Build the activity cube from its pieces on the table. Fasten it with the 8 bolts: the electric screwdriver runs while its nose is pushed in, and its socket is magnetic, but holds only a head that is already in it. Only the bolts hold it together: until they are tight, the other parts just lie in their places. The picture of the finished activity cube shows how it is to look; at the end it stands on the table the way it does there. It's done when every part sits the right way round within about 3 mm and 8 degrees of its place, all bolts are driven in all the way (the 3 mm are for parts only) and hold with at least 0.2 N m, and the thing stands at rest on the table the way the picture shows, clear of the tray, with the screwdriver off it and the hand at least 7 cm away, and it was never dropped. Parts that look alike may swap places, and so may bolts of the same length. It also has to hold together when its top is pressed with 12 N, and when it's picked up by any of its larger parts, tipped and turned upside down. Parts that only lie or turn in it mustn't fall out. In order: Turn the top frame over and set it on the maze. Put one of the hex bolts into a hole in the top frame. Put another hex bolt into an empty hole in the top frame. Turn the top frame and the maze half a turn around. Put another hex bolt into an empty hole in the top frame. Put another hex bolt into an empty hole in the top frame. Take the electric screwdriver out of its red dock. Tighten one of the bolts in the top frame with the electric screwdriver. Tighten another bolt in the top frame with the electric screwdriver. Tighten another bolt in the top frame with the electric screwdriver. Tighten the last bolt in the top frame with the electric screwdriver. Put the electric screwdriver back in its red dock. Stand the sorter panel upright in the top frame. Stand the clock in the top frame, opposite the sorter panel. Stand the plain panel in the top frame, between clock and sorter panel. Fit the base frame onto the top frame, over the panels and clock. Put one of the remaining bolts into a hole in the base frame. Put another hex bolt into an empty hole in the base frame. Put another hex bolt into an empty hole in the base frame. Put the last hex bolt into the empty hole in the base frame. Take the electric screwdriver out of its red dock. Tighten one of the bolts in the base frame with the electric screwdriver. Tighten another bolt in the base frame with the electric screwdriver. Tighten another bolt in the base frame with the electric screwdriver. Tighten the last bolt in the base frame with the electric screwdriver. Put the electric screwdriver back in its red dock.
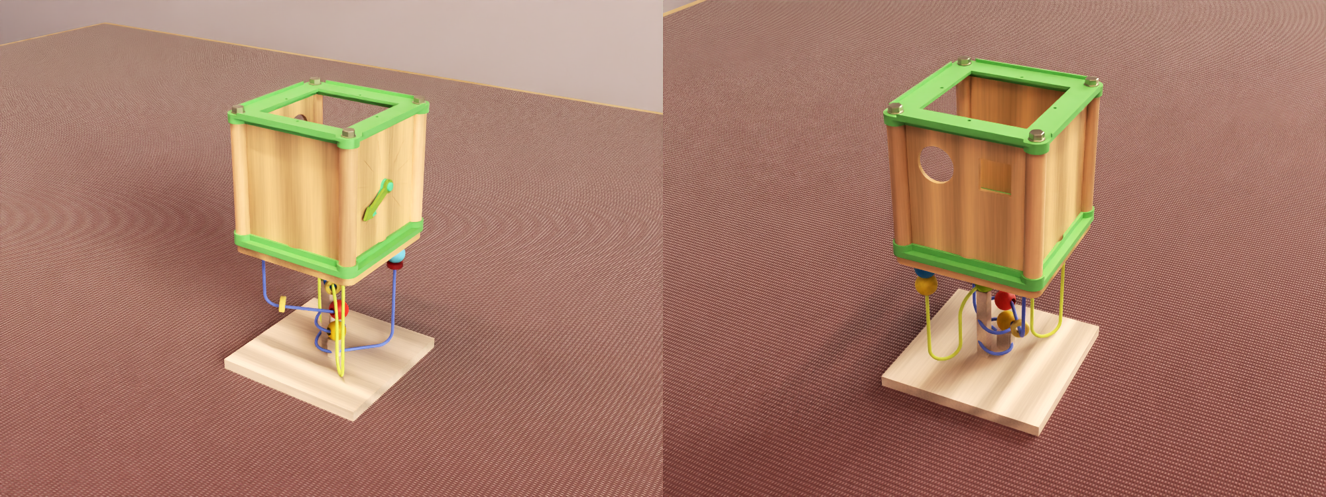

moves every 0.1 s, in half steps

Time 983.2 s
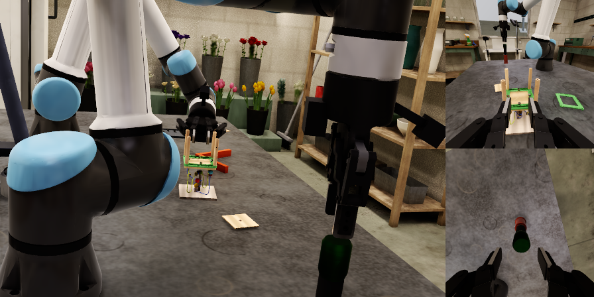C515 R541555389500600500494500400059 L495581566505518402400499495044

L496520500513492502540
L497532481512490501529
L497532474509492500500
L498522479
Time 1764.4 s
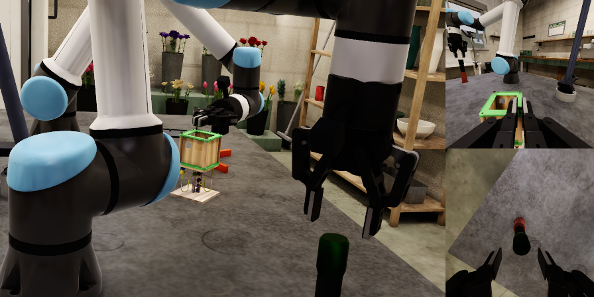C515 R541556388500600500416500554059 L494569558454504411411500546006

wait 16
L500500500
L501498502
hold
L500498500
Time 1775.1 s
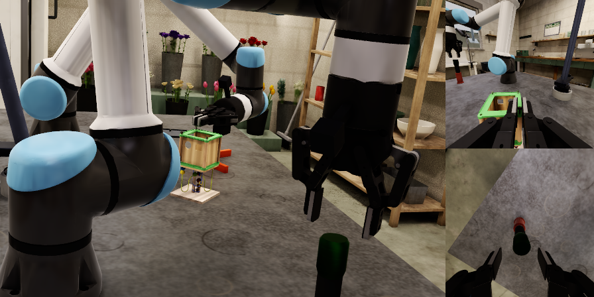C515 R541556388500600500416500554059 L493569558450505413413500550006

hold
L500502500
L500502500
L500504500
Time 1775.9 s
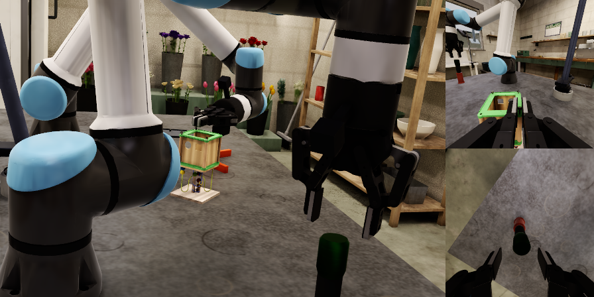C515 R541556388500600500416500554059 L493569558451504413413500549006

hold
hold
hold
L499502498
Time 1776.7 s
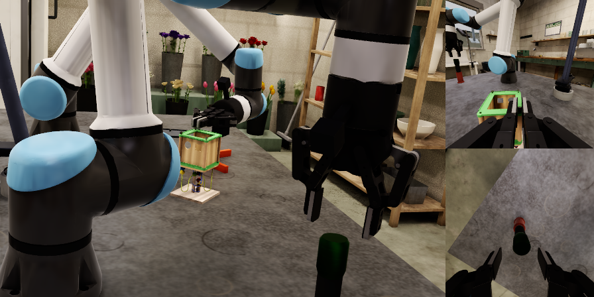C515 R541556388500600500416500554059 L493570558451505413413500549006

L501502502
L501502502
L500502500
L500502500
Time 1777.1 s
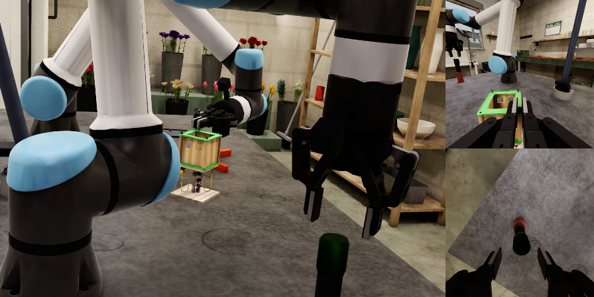C515 R541556388500600500416500554059 L493570558451504413413500549006

hold
hold
hold
hold
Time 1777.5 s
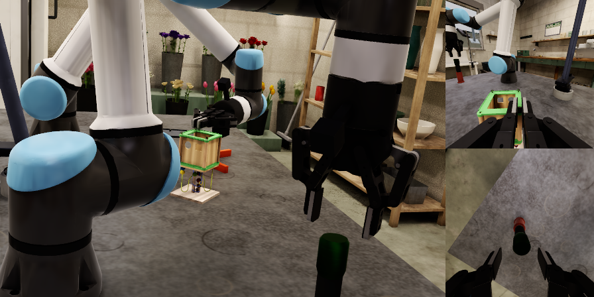C515 R541556388500600500416500554059 L493570558451504413413500549006

hold
hold
hold
hold
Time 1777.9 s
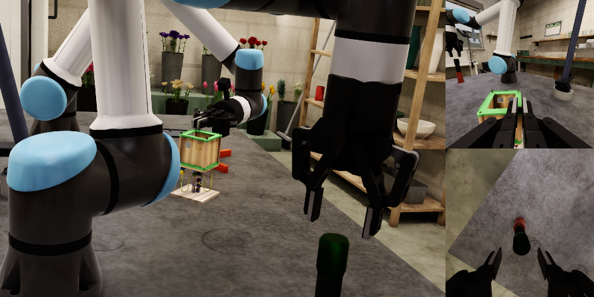C515 R541556388500600500416500554059 L493570558451504413413500549006

hold
hold
hold
hold
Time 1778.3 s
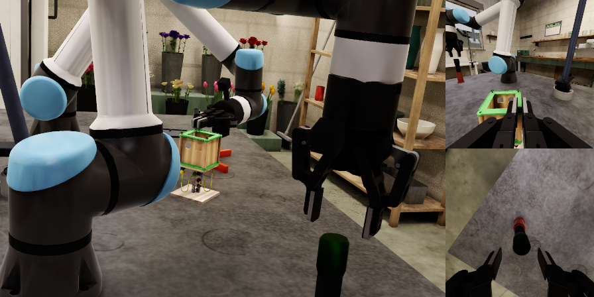C515 R541556388500600500416500554059 L493570558451504413413500549006

hold
hold
hold
hold
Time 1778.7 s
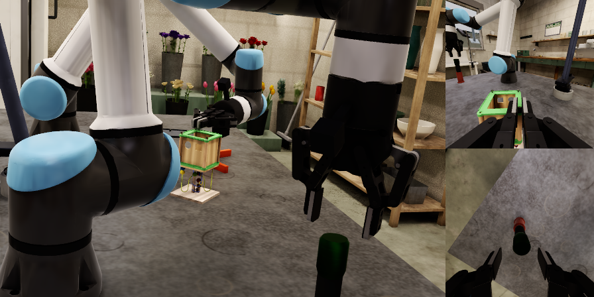C515 R541556388500600500416500554059 L493570558451504413413500549006

hold
hold
hold
hold
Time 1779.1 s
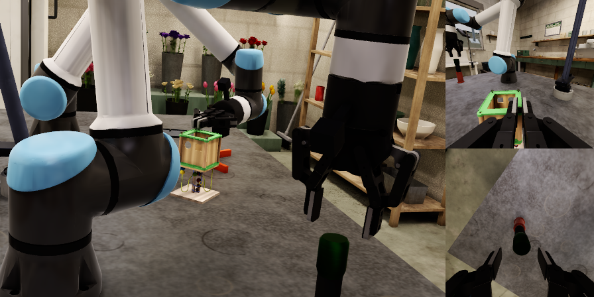C515 R541556388500600500416500554059 L493570558451504413413500549006

hold
hold
hold
hold
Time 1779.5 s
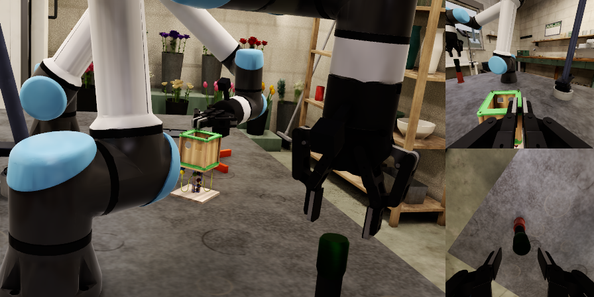C515 R541556388500600500416500554059 L493570558451504413413500549006

hold
hold
hold
hold
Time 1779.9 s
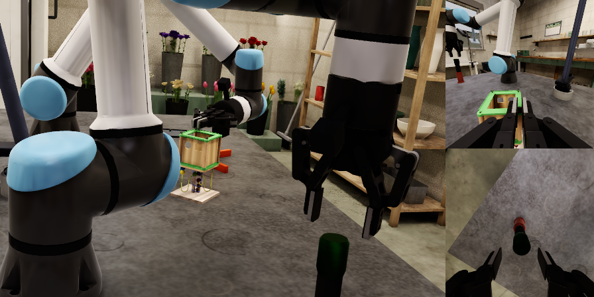C515 R541556388500600500416500554059 L493570558451504413413500549006

hold
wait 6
L500502500500500500514
L500502500500500500506
hold
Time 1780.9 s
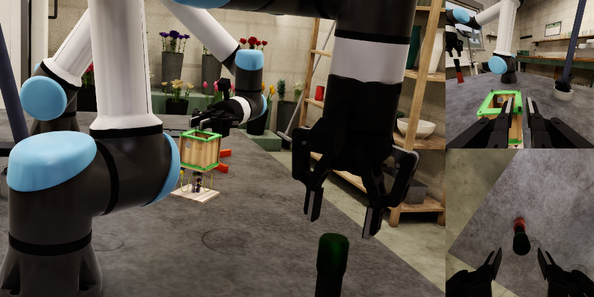C515 R541556388500600500416500554059 L493570558451504413413500549016

hold
hold
hold
hold
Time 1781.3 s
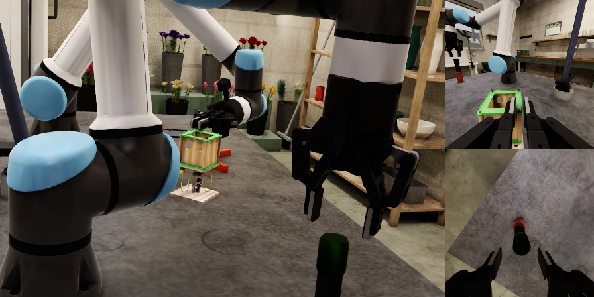C515 R541556388500600500416500554059 L493570558451504413413500549012

hold
hold
hold
hold
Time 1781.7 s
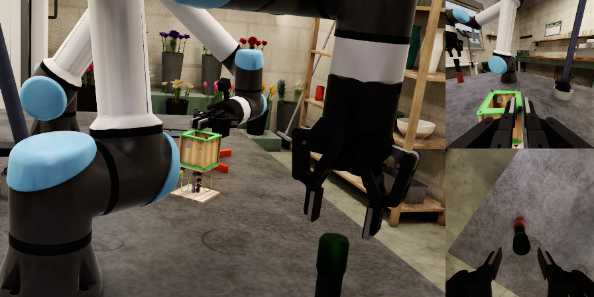C515 R541556388500600500416500554059 L493570558451504413413500549012

hold
hold
hold
hold
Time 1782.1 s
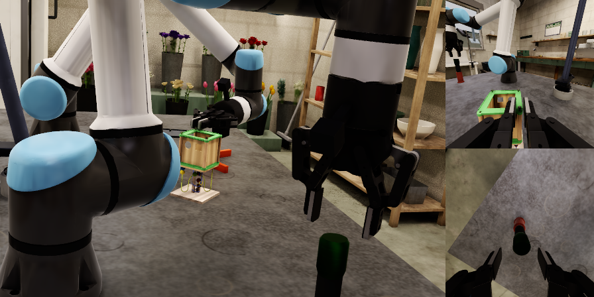C515 R541556388500600500416500554059 L493570558451504413413500549012

hold
hold
hold
hold
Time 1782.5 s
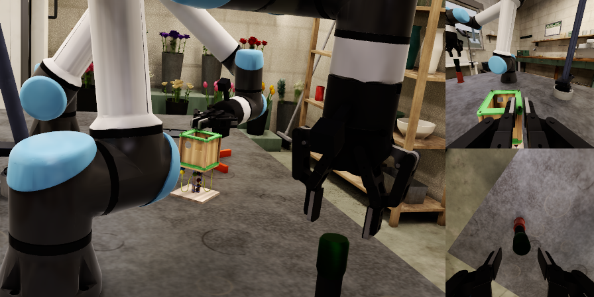C515 R541556388500600500416500554059 L493570558451504413413500549012

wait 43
L501496502
L503492505
L506482511502498499500
L507472517503496496500
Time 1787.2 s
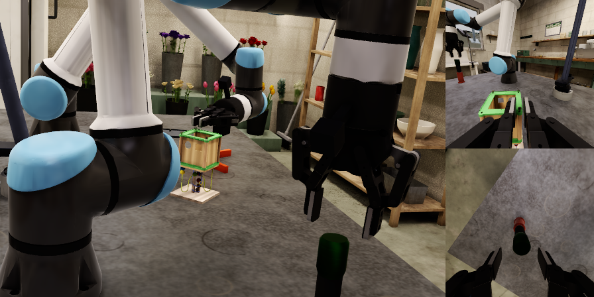C515 R541556388500600500416500554059 L494568559451505413413500549012

L505466531504496491500
L501468547505496484504
L492476566509500470500
L480490581511506458500
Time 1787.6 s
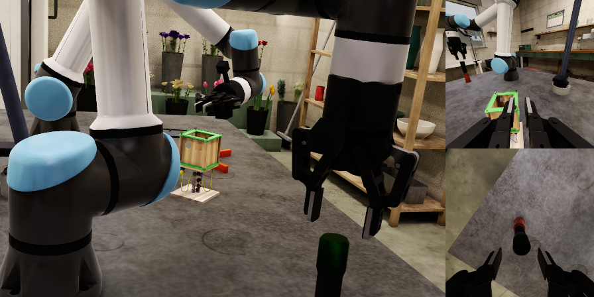C515 R541556388500600500416500554059 L494562567455512412412507546017

L475502593514512449500
L475510600516518446500
L474516603515524444500
L472518604516528446500
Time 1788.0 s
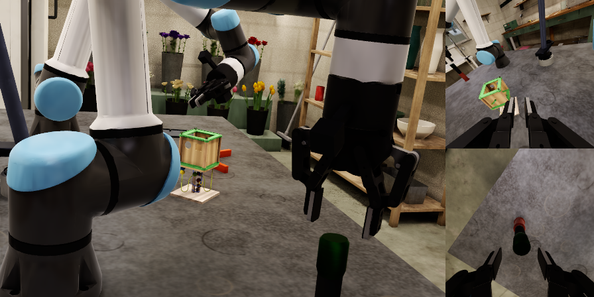C515 R541556388500600500416500554059 L489564591456540419427537558016

L471518602517530448504
L472520599518532449500
L471522602519536451497
L470522605520540453500
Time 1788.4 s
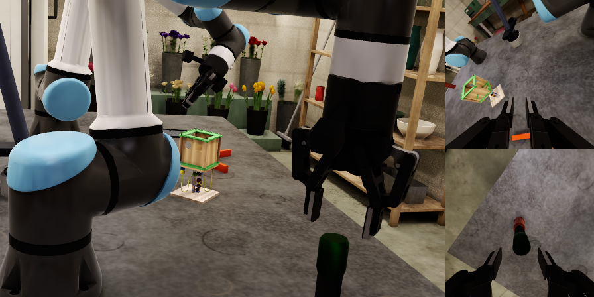C515 R541556388500600500416500554059 L483568613460564435460552575018

L472524604519544456500
L476526604521546459500
L475526605523548463500
L474528603522550465503
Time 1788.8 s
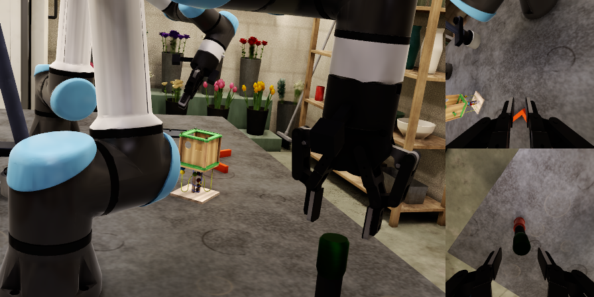C515 R541556388500600500416500554059 L478572632464581453496549587019

L472532604524552469500
L472534604526552472505
L472532604526554477500
L472530604527556479500
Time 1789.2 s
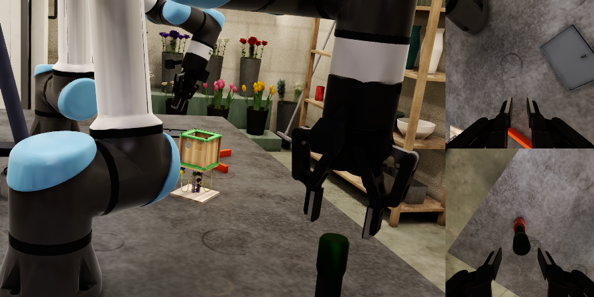C515 R541556388500600500416500554059 L472580658472594482544529585024

L473532601527556483500
L475534600529556487500
L475536597529554491500
L474536591529552495506
